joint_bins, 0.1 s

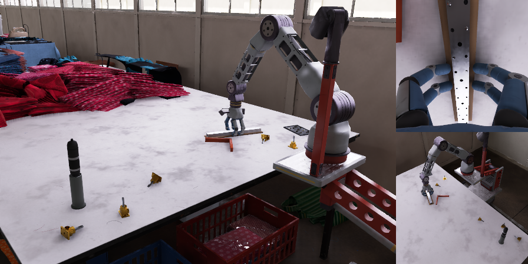R joints 6 43 105 -1 31 16, 853 -55 5, 1 -1 -100, 94 -35 1, 36, tips 18 -26 131, 18 26 131, -18 26 131, -18 -26 131. Torso joints 355. Base. Camera -363 1287 635, 70 -63 -33, -66 -75 2

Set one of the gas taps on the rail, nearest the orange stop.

128 127 128 128 129 128 73 128 128 128 128 128 128 128 128 128 128 128 128 128 128 128 128
